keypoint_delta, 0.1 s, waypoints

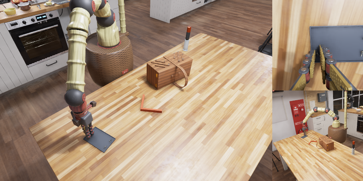R -274 798 543, 0 100 1, 85 1 -53, 11. Base. Camera 1587, -2 67 74, 100 2 0

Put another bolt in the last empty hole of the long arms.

R501504501500499499500500500 B500499500
